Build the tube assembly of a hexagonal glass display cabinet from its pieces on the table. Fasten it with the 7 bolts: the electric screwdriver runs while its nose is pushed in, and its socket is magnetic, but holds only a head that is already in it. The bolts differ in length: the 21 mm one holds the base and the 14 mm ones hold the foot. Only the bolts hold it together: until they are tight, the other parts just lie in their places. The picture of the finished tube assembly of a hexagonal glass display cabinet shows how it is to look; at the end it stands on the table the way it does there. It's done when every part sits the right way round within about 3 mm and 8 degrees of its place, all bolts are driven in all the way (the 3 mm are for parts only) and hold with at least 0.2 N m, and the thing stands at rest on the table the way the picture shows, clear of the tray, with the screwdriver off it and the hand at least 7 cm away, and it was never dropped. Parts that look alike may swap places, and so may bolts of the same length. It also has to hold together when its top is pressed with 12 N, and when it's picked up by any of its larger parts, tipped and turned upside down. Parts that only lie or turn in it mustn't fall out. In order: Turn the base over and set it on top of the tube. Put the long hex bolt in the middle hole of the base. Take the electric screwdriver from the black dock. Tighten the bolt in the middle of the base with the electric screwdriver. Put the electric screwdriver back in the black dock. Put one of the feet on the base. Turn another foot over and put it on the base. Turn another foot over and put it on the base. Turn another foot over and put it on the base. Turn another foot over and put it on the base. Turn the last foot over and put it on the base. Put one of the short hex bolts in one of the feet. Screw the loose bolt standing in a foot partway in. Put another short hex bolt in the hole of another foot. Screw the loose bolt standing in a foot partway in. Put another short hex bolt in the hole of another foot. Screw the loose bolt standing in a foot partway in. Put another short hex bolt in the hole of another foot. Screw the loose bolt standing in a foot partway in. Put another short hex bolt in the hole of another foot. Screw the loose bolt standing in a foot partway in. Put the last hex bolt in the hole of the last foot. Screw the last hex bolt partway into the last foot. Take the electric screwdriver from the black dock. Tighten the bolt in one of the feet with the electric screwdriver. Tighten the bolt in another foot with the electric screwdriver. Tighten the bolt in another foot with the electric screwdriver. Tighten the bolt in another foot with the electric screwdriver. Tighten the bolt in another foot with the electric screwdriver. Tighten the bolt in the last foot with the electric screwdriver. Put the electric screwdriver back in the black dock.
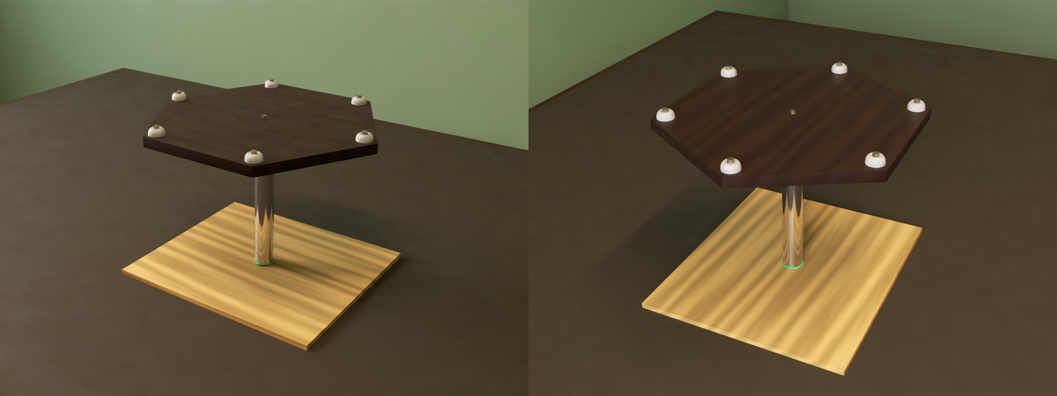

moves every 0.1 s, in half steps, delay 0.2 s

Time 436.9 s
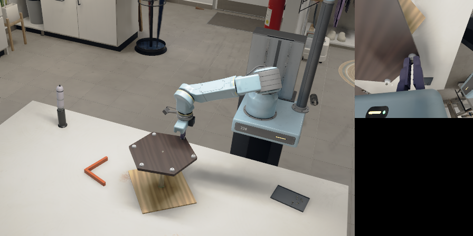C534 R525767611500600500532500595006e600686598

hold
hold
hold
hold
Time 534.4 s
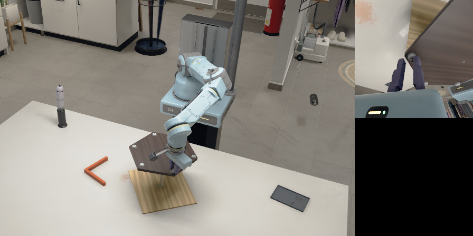C534 R514767556495600505433493574018e557704623

R497498505
R498498504
hold
hold
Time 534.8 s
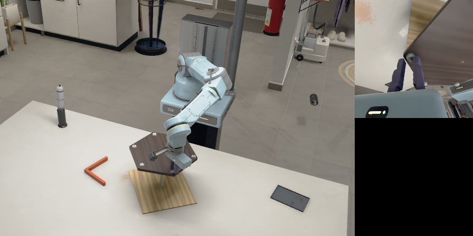C534 R514766556495600505434493574018e557704623

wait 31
R500498500
R500492500
R500484500500498500494
R505480503502492501500
R512480504504484502500
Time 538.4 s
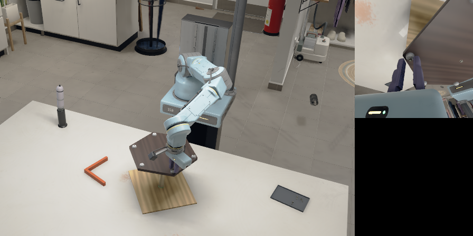C534 R514766556496600505433493574018e557703624

R522488505507470504500e515496506
R530498507510458503500
R539510508513450505500
R541514508513444505500
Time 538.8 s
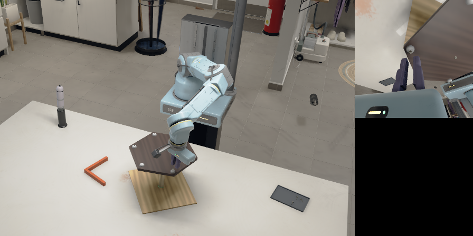C534 R516762557493599507424490565012e558701625

R541518508515442506500
R541516508516440504500
R541516508516442504500
R541516508516444504500
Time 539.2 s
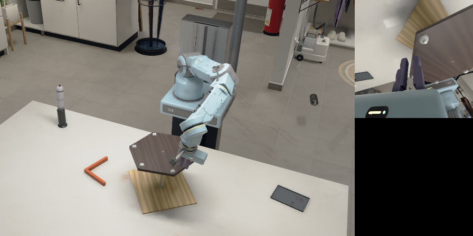C534 R525765559485598513406482528012e564701626

R541516508519442503500
R541516508519442503500
R539514508519444503500
R542514507520442504500
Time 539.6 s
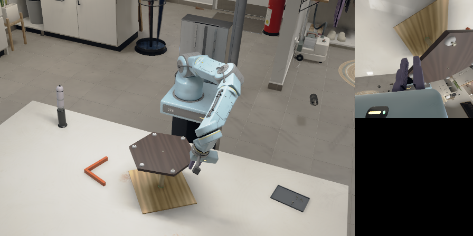C534 R534768561476596517404479482012e570702628

R540516506521444502500
R542516507521444502500
R542514507521444502500
R542514507521444502500
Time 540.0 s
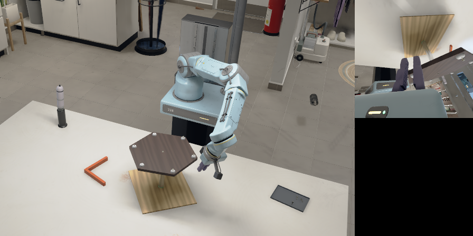C534 R543772562466592518422483440012e575703630

R538516505522446505500
R540516506522446505500
R542516507525444504500
R539512508525444504500
